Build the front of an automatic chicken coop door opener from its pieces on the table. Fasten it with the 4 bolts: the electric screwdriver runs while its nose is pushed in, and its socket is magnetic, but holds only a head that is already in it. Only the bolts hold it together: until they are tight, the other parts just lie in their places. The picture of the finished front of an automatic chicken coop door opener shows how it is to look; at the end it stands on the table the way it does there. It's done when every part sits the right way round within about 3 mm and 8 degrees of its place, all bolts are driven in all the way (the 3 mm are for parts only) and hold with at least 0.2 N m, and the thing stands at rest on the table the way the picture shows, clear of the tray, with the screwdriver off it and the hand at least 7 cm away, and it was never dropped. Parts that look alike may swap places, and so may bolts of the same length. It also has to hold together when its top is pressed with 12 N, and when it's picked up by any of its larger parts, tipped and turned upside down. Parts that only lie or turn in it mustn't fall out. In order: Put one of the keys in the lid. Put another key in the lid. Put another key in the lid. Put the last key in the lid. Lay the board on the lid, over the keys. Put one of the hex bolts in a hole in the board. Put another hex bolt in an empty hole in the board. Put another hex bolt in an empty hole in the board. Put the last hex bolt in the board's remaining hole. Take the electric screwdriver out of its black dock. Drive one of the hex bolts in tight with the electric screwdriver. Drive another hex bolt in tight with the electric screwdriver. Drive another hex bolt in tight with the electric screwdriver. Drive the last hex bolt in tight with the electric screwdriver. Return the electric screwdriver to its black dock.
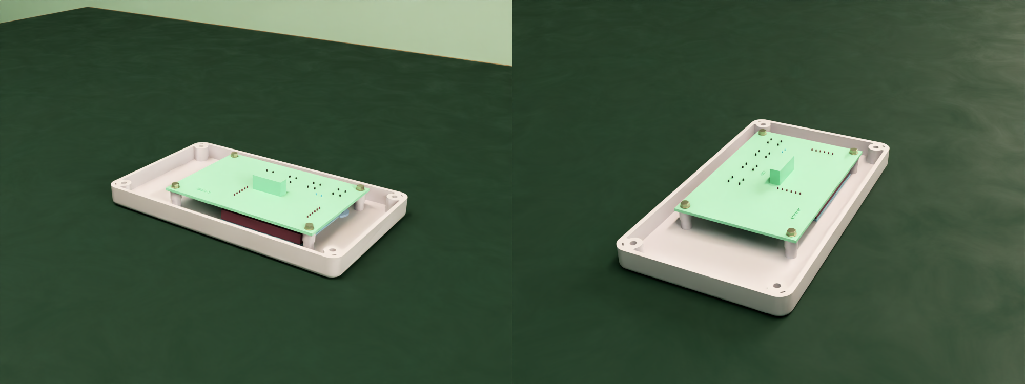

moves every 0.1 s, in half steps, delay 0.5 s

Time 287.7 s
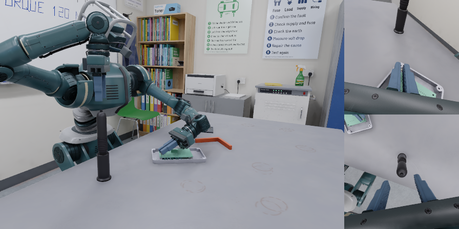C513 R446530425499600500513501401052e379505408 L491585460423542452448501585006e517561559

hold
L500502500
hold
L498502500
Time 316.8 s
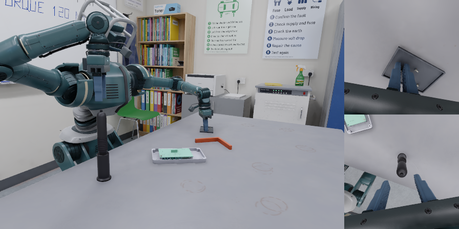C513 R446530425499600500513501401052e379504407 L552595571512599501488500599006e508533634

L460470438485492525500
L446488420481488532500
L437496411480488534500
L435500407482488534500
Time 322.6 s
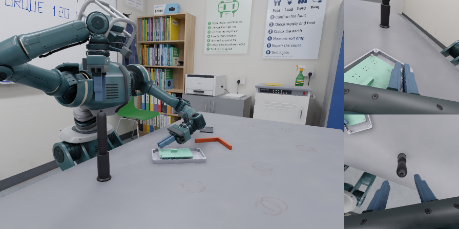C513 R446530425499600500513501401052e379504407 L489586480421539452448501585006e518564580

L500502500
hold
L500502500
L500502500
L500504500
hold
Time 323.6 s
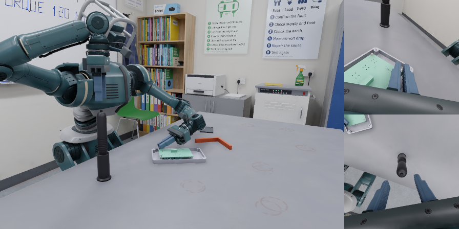C513 R446530425499600500513501401052e379504407 L489587480421539452448501585006e518565580

hold
hold
hold
hold
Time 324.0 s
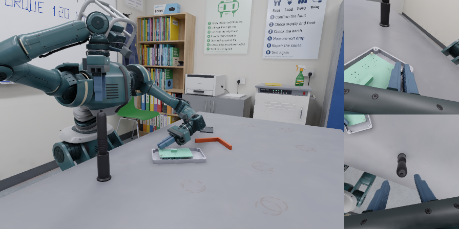C513 R446530425499600500513501401052e379504407 L489588480421539452448501585006e518565580

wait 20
L500498500
L500496500
hold
L500500500
L500502500
hold
L500502500
L500502500
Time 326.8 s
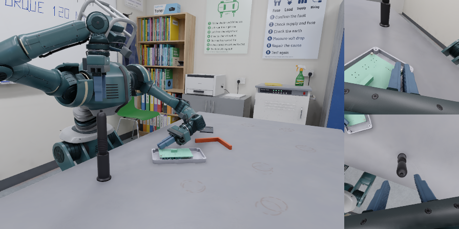C513 R446530425499600500513501401052e379504407 L489587480421539452448501585006e518565580

hold
hold
hold
hold
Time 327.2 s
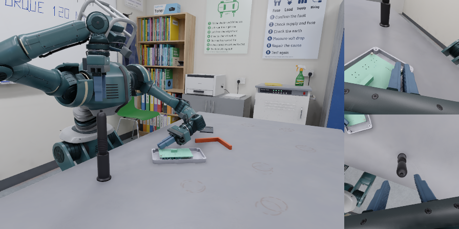C513 R446530425499600500513501401052e379504407 L489587480421539452448501585006e518565580

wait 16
L500500500500500500506
hold
hold
hold
hold
hold
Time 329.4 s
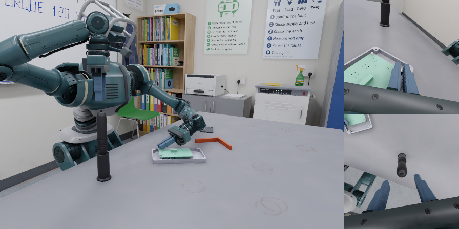C513 R446530425499600500513501401052e379504407 L489588480421539452448501585008e518565580

hold
hold
hold
hold
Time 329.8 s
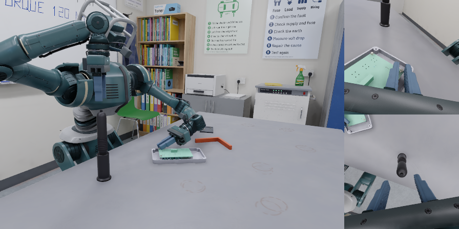C513 R446530425499600500513501401052e379504407 L489588480421539452448501585012e518565580

hold
hold
hold
hold
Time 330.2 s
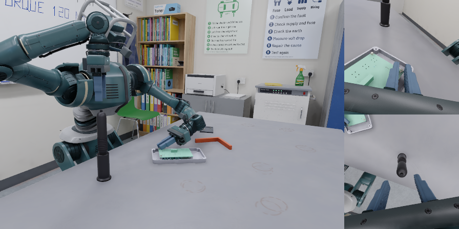C513 R446530425499600500513501401052e379504407 L489588480421539452448501585012e518565580

hold
hold
hold
hold
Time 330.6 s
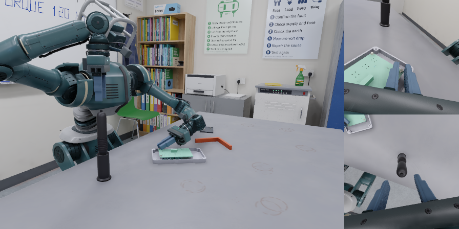C513 R446530425499600500513501401052e379504407 L489588480421539452448501585012e518565580

hold
hold
hold
hold
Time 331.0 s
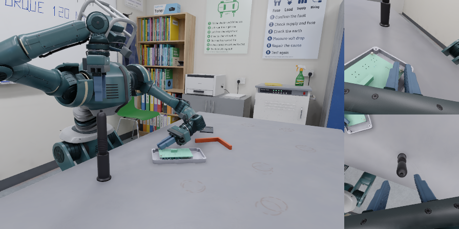C513 R446530425499600500513501401052e379504407 L489588480421539452448501585012e518565580

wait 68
L500492500
L502480500
L510466505
L521458514502500500503
L535462532507498495500
L547470553515496489500
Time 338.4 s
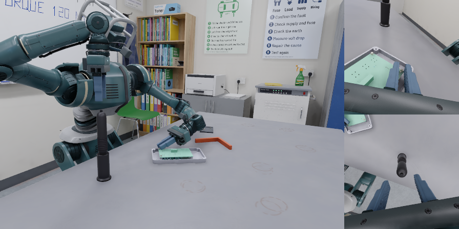C513 R446530425499600500513501401052e379504407 L489588480421539452448501585012e518565580

L555484574524496484495
L555500588530496479500
L556510596532494477500e509444567
L558512600533492475500
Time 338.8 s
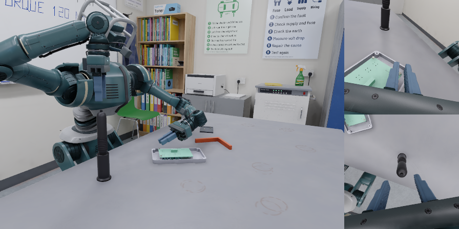C513 R446530425499600500513501401052e379504407 L491581481421539452448500585013e520562581

L558510600533490475500
L554506596533490473500
L556506596531490473500
L558506596531488473500
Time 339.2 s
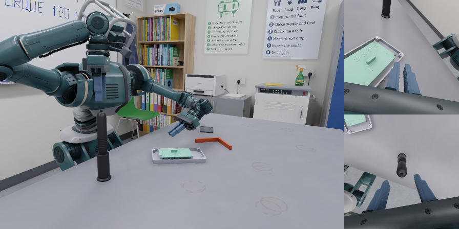C513 R446530425499600500513501401052e379504407 L502578496428555457445493583010e523553592

L560506599531488473500
L560504599529488473500
L560504599527486471500
L558502596527486471500
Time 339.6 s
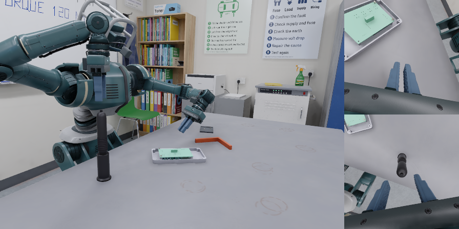C513 R446530425499600500513501401052e379504407 L514580516443576467437486576010e523542606

L558502596527486471500
L559502594525486470500e474476540
L559502594523486468500
L557502592521486468500
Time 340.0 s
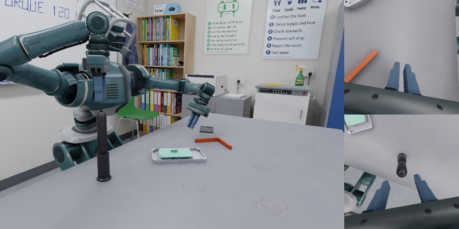C513 R446530425499600500513501401052e379504407 L527581537463591481427484566010e519536617

L546510577519488474500
L534518556514490481500
L519528530507496491500
L507538513502498496500
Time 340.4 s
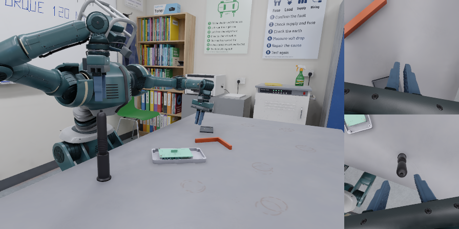C513 R446530425499600500513501401052e379504407 L539582557485599496417490555010e514531626

L502536504
L500524502
L500512500
hold
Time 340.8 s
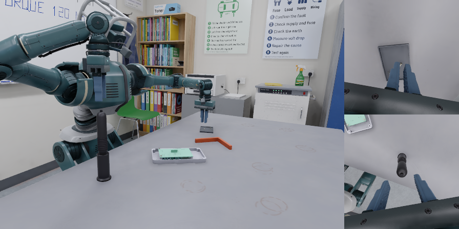C513 R446530425499600500513501401052e379504407 L550584573504600508412500547010e509529633

hold
hold
hold
hold
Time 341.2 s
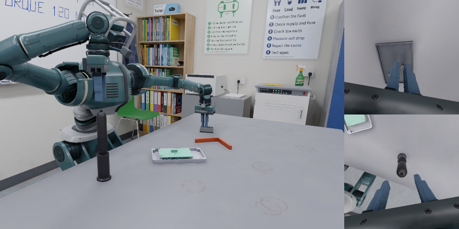C513 R446530425499600500513501401052e379504407 L551591575506599509411501546010e508531634

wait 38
L498502500
L496504502
L496506504
L498506504
L498508502
L498508500
L500506500
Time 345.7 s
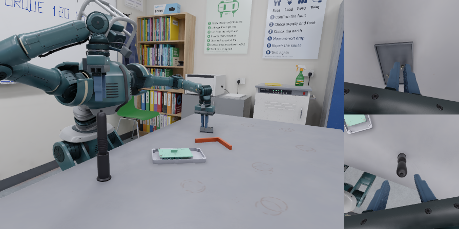C513 R446530425499600500513501401052e379504407 L550591575506599509411501546010e508531634

L500504500
L500504500
L500504500
L500504500
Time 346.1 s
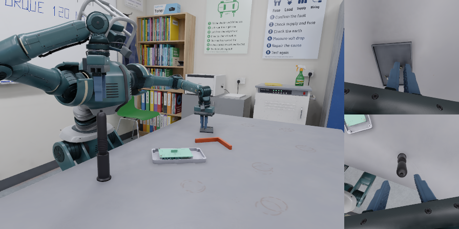C513 R446530425499600500513501401052e379504407 L550593576506599509411501546010e507531634

L500504500
hold
L500502500
L500502500
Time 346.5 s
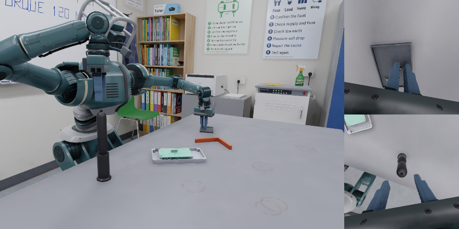C513 R446530425499600500513501401052e379504407 L550594576506599509411501546010e507531634

L500502500
L500504500
hold
L500502500
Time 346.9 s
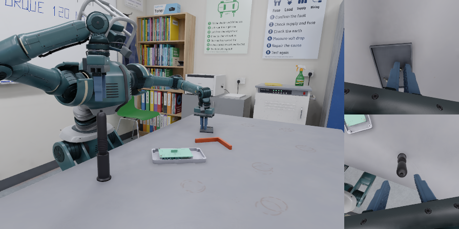C513 R446530425499600500513501401052e379504407 L550595576506599509411501546010e507531634

L500502500
hold
L500500500
hold
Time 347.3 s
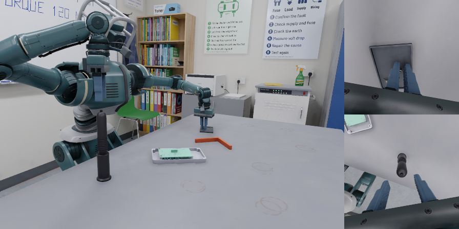C513 R446530425499600500513501401052e379504407 L550595576506599509411501546010e507531634

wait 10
L500500500500500500496
hold
L500500500500500500496
hold
hold
L500500500500500500497
hold
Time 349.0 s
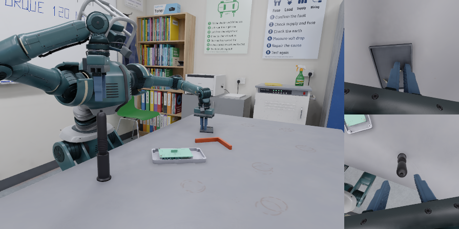C513 R446530425499600500513501401052e379504407 L550595576506599509411501546007e507532634

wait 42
L500494500
L500476500
L500456498
L499442492
L495444473496502504500
L486460440483502510500
L481478414472500515500
L477492395468500517500
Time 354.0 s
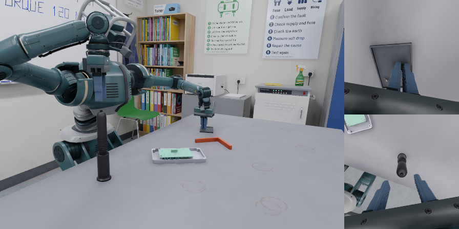C513 R446530425499600500513501401052e379504407 L550593576506599509411501546006e507531634

L474498385466500517500
L474500381466500519500
L474496381464500518500
L473496387464500518500e522516460
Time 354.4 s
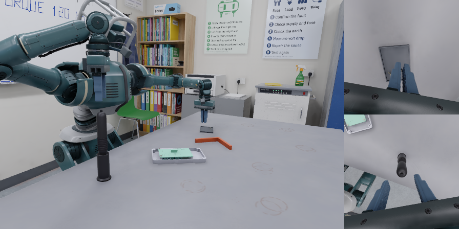C513 R446530425499600500513501401052e379504407 L548583570503600504412501547006e509530632

L473496389464500516500
L473496389466500517500
L471496388466500517500
L471496388464500518500
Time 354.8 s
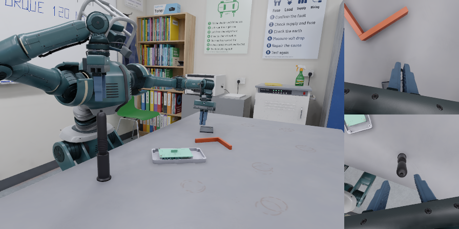C513 R446530425499600500513500401052e379504407 L543581546490598481412500547006e515533624

L473494389464500518500
L473494387464500516500
L471494386466500517500
L473496387466500517500
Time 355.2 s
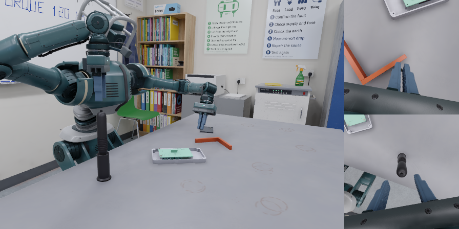C513 R446530425499600500513500401052e379503407 L537580522477587457412500547006e520538615

L477496389466500517500e499544432
L478494399468498515500
L481496414473498513500
L484508438481500508500
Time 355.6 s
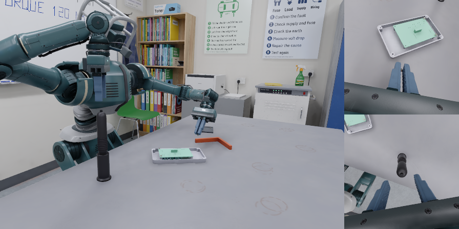C513 R446530425499600500513500401052e379503407 L531578498466570437412500548006e522546603

L488524459489500505500
L491534475
L492536483
L495530491
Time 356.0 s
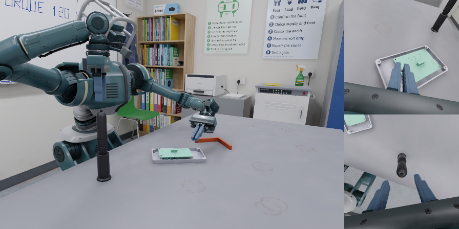C513 R446530425499600500513501401052e379504407 L525577475458548423412500548006e522556588

L498518496
L500508500
hold
hold
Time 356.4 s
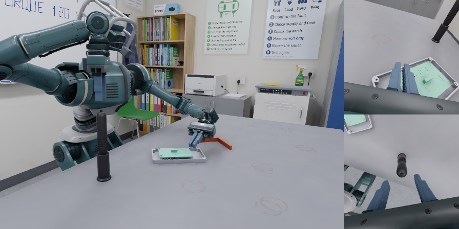C513 R446530425499600500513500401052e379504407 L522581465456538419412500548006e519562580

hold
hold
hold
L502500500498500500500
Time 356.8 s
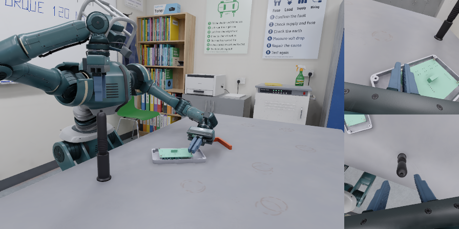C513 R446530425499600500513500401052e379504407 L521585464456539419412500548006e518564578

hold
hold
hold
hold
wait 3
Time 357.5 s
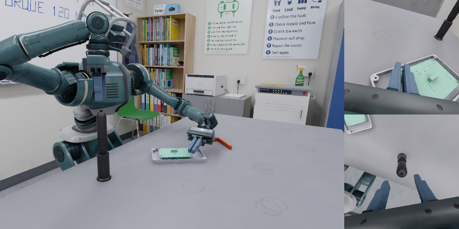C513 R446530425499600500513501401052e379504407 L522586464456538419412500548006e518564578

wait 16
L500502500
L500504500
L500504500
L500502498
L500502498
L500504500
hold
hold
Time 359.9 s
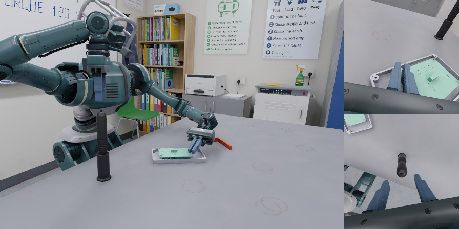C513 R446530425499600500513501401052e379504407 L522586464456538419412500548006e518564578

L502502500
hold
L500502500
hold
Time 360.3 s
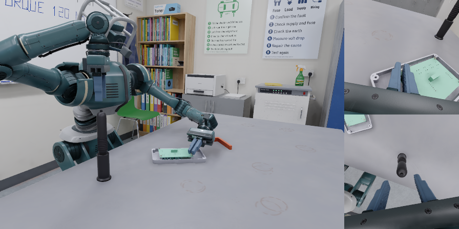C513 R446530425499600500513501401052e379504407 L522587464456538419412500548006e518565578

L500502498
hold
L500502498
L500502500
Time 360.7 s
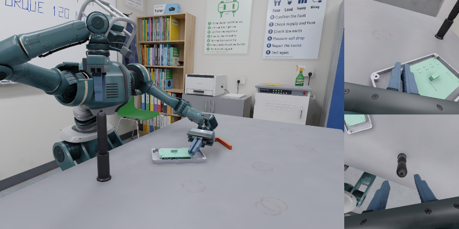C513 R446530425499600500513501401052e379504407 L522587464456538419412500548006e518565578

L500502500
L500502500
hold
L500502500
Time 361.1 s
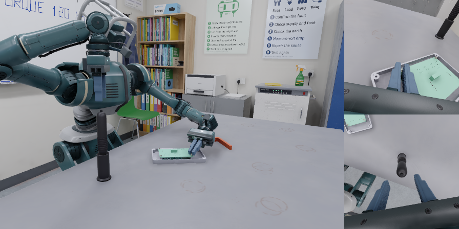C513 R446530425499600500513501401052e379504407 L522587464456538419412500548006e517565578

hold
hold
hold
hold
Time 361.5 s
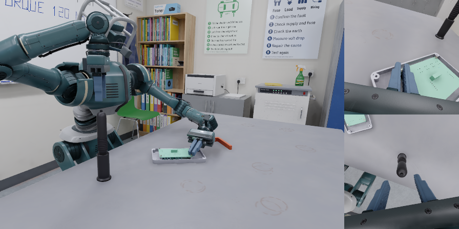C513 R446530425499600500513501401052e379504407 L522588464456538419412500548006e517565577

hold
hold
hold
hold
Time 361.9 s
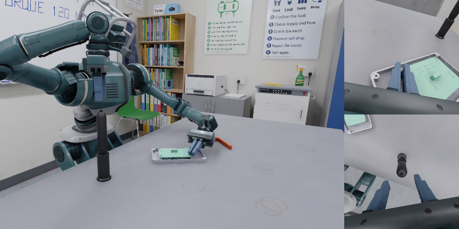C513 R446530425499600500513501401052e379504407 L522588464456538419412500548006e517565577

hold
hold
hold
hold
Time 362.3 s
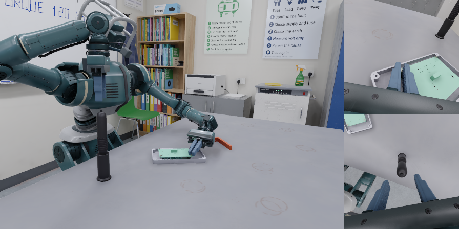C513 R446530425499600500513501401052e379504407 L522588464456538419412500548006e517565577

hold
hold
hold
hold
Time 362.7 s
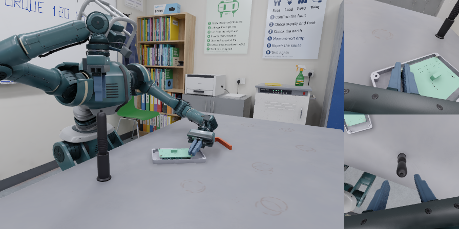C513 R446530425499600500513501401052e379504407 L522588464456538419412500548006e517565577

hold
hold
hold
hold
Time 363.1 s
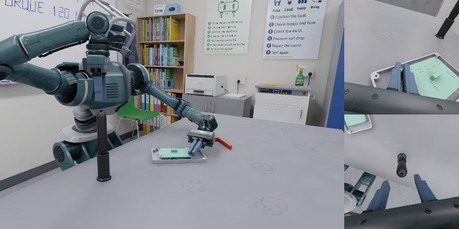C513 R446530425499600500513501401052e379504407 L522588464456538419412500548006e517565577

hold
hold
L500500500500500500514
L500500500500500500506
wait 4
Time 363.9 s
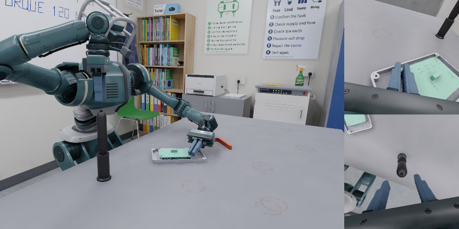C513 R446530425499600500513501401052e379504407 L522588464456538419412500548007e517565577

hold
hold
hold
hold
